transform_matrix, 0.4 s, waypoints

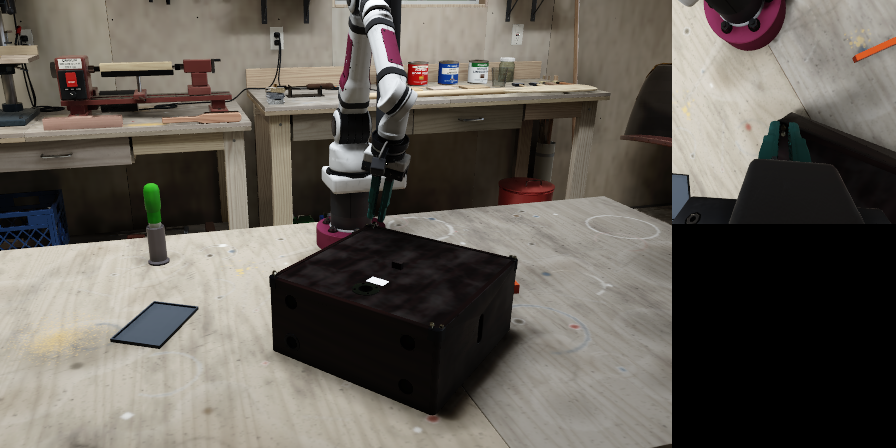R 262 -23 165, -29 -4 -95, 57 80 -20, 10. Camera 1333 -389 553, -91 24 -34, 26 97 0
matrix: -0.769 0.568 -0.295 0.262 0.603 0.797 -0.035 -0.023 0.215 -0.205 -0.955 0.165; gripper: 0.010

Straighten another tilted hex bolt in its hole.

matrix: -0.726 0.606 -0.324 0.260 0.635 0.772 0.020 -0.024 0.262 -0.191 -0.946 0.161
